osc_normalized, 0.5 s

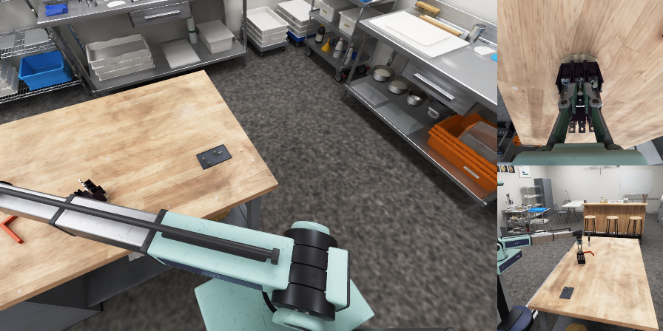R 662 642 112, 8 -20 -98, 94 35 1, 10. Base. Camera 20 138 899, 52 -25 -82, -44 -90 0

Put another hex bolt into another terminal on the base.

[0.006, -0.009, -0.014, 0.000, 0.000, 0.000, 1.00, 0.000, 0.000, 0.000]
